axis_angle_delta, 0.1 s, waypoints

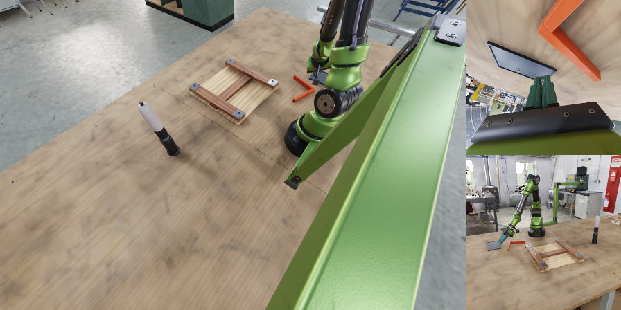R 132 -356 50, 0 -64 -77, 83 43 -35, 6. Camera 19 449 527, 29 -37 -88, -79 -61 0

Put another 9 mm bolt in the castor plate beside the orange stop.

position: 3.2 2.4 0.0; rotation: 0.12 0.60 0.79 18.4; gripper: 0.0
